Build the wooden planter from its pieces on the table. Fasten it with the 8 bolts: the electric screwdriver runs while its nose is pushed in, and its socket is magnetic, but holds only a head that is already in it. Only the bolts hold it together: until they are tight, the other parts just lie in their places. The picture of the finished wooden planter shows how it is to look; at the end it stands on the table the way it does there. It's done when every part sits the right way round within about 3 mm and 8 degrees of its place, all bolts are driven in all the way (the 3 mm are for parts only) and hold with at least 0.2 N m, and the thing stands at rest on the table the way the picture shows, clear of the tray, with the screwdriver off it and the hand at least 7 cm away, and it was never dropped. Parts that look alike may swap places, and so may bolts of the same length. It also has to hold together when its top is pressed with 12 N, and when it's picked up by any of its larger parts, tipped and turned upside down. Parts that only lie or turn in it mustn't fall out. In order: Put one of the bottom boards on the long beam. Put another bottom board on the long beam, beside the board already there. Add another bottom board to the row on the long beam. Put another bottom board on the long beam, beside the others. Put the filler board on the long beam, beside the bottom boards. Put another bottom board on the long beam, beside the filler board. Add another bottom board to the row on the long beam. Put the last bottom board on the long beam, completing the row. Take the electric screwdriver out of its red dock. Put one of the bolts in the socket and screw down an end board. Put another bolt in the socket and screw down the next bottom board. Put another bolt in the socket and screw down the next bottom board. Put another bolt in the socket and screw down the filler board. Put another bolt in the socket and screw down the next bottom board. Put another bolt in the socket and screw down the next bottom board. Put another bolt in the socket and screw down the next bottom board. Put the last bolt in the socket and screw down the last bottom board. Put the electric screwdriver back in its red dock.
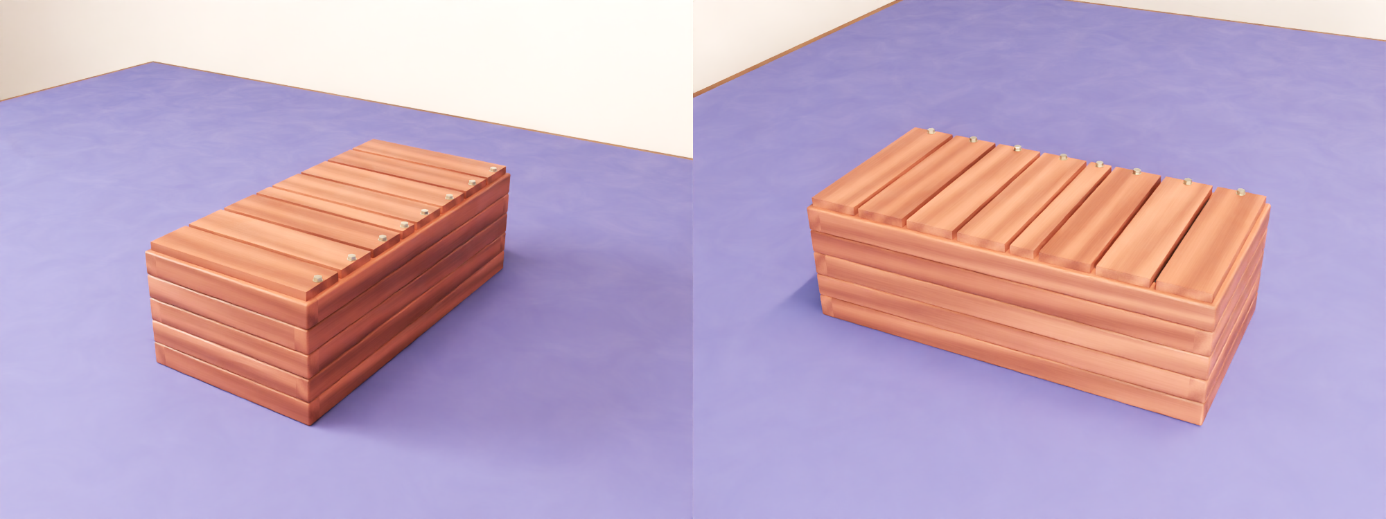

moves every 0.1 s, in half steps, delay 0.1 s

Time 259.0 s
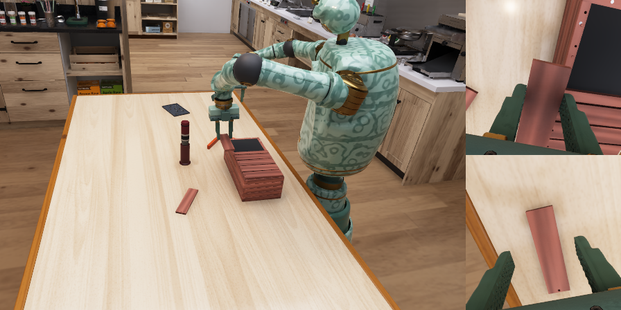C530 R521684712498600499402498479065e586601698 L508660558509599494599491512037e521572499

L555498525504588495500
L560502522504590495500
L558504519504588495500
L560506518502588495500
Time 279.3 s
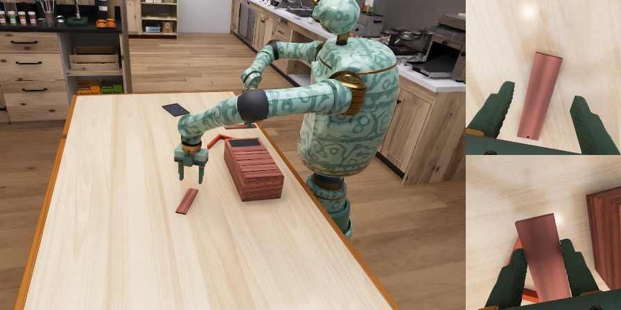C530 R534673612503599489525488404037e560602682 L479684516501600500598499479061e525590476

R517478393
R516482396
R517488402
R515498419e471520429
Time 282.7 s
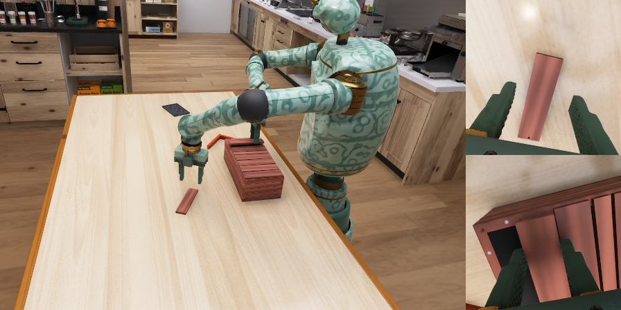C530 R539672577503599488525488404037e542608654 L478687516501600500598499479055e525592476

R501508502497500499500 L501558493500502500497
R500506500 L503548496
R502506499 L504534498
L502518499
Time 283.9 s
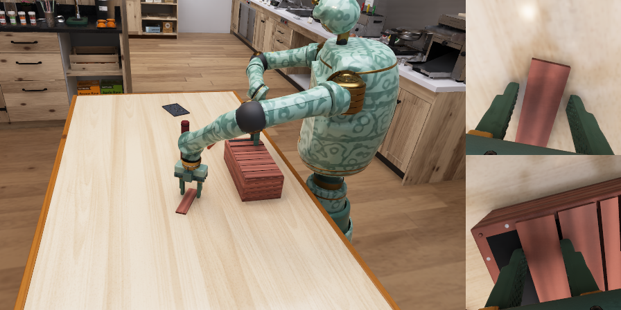C530 R540675577504599487525487404037e543610654 L479699514501600500598499478052e525600479

L500500500500500500497
L502500499500500500497
L500498500500500500497
L500498500500500500497
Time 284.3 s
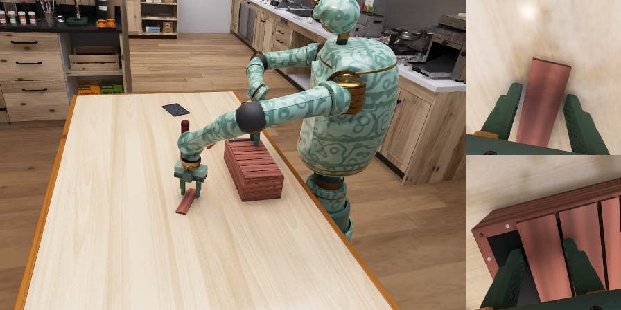C530 R540675577504599487525487404043e543610655 L478699514501600500598499478046e525600479

L501498502500500500497
L503498501500500500497
L502498499500500500497
L500500500500500500497
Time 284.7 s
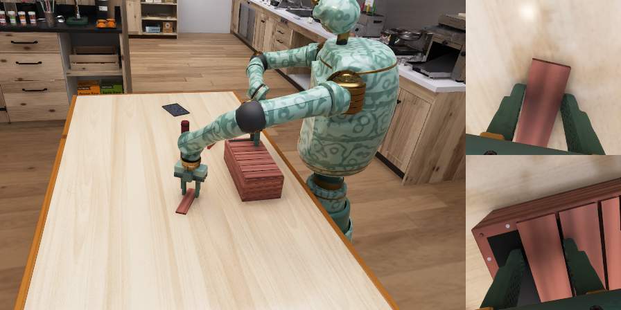C530 R540675577504599487525487404043e543610655 L479699515501600500598499478038e525600479

L500500500500500500497
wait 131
R500496500 L500496500
R501478502 L501478502
R500462509500502500504 L503458505
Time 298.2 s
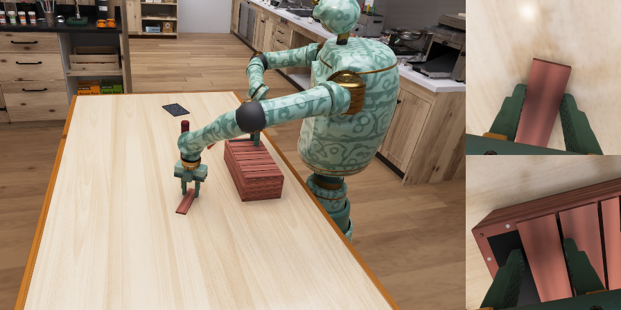C530 R540674577504599487525487404043e543610655 L478699514501600500597499478037e525600479

R496458534502510499500 L509440520500508500500
R489466563504522498511 L516432537497520499500
R484480584504544495500 L519432556496536497500
R481492595504564495511 L524432569496550497500
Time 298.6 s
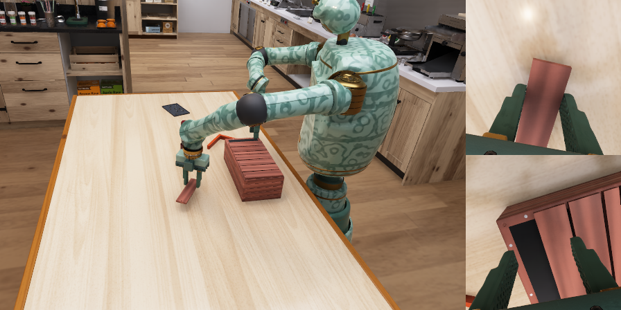C530 R538666587503599488513488402057e547604665 L481686520501600499595499468037e524589479

R481498599506576494500 L527434574496558497500
R482498601507578496511e557506571 L528436576495560496500
R482500601507578496500 L533442578495560496500
R482500601507578496511 L540450578495560496500
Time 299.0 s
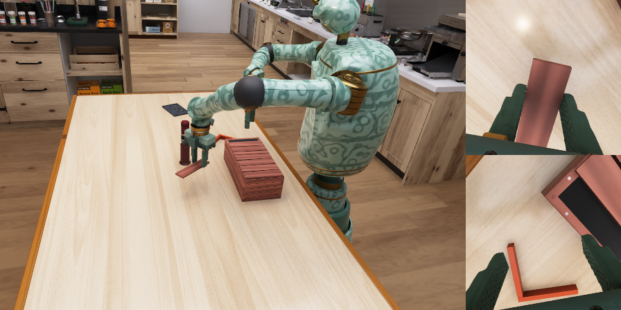C530 R534666607501600491459492409079e559604681 L486673536502600495574495432037e522580487

R479498603507580496500 L548456579495560496500
R480498602507578496506 L556468577496556493500
R480498602506578499500 L564476576496550493500
R481500599507576501500 L568484575497540495500e499480560
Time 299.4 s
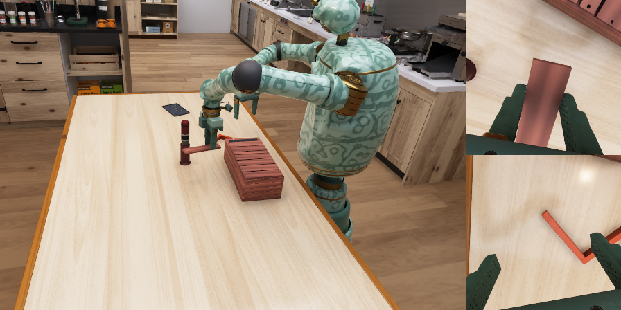C530 R530665626500600495419496441096e569603689 L496665551502600492543491410037e521575496

R482498596507572501500 L573494572499524498500
R483496589504562500500 L576500568
R487498568503538501500 L575502566
R492500548503518501500 L577506565
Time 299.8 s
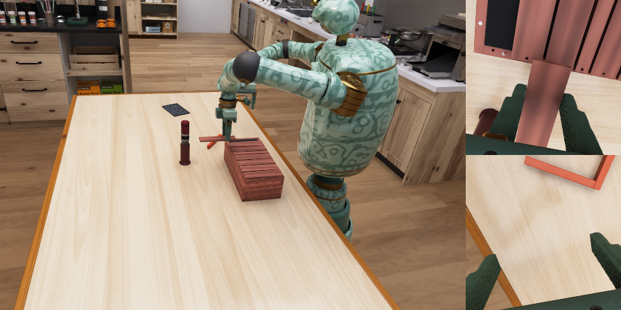C530 R526665649498600499400498493096e581602696 L513663568502599489524489404037e521573511

R497500524 L579508566
R499498507 L577510563
R500498500 L570514557
L562520551
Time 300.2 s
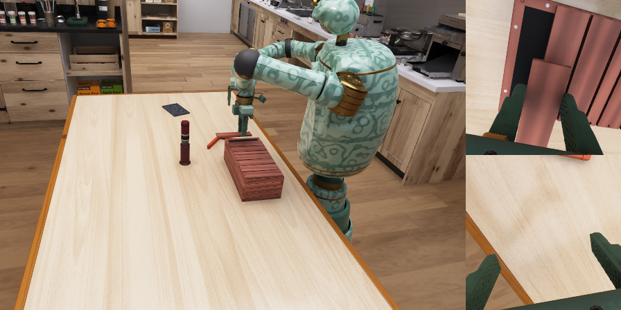C530 R525665653498600500400498498096e582601697 L528665580502599489524489404037e522574521

L541526534
L521530518
L507520505
hold
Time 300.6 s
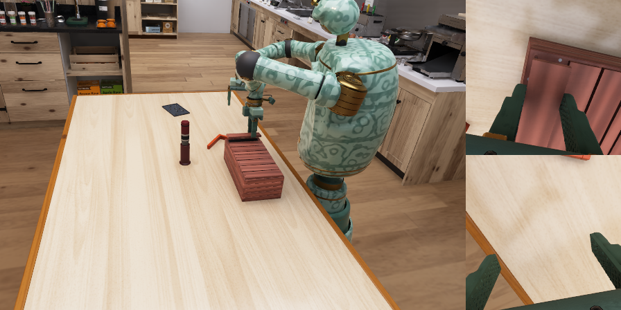C530 R525665653498600500400498498096e582601697 L537671588502599489525489404037e524579531

hold
hold
hold
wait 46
L500504500
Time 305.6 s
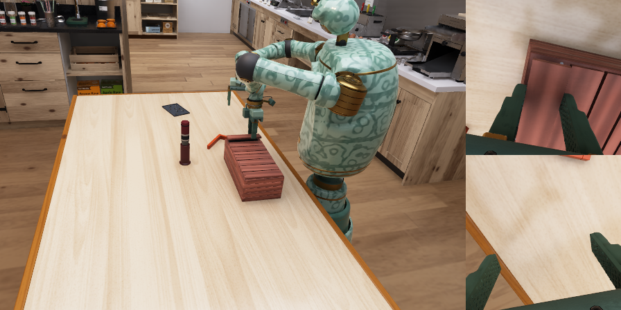C530 R525665653498600500400498497096e582601697 L537672588502599490524490404037e524580531

L497510499
L497514499499502498500
L500510500
L503506501500500500500
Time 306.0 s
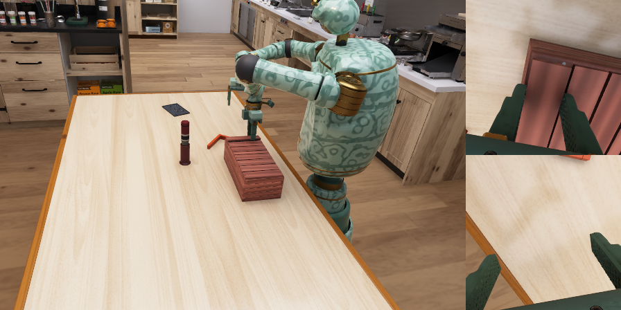C530 R525665653498600500400498497096e582601697 L537674588503599489524489403037e524581531

hold
hold
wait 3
L500500500500500500505
hold
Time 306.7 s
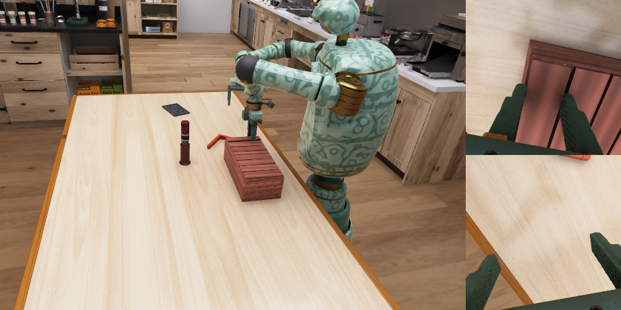C530 R525665653498600500400498497096e582601697 L537674588503599489524489404037e524582531

hold
hold
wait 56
L499488498
L496468497
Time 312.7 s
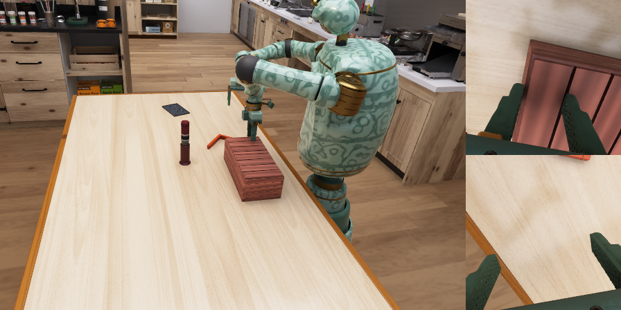C530 R525665653498600500400498497096e582601697 L537674588503599489524489404042e524582531

L484454495500500500504
L464450492
L440456487503500501510
L422462483
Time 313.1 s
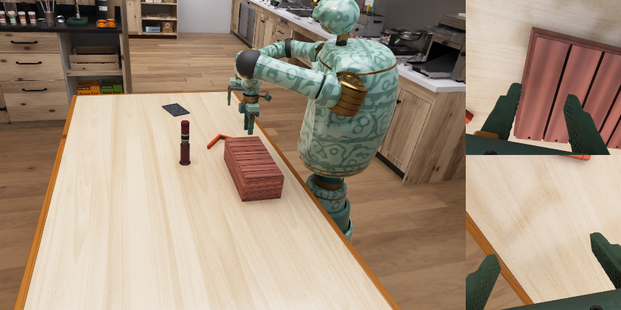C530 R525665653498600500400498497096e582601697 L531665587503599490524489403056e523576528

L412468480503498501511
L409470479504498503500
L409470479505498502511
L408472477
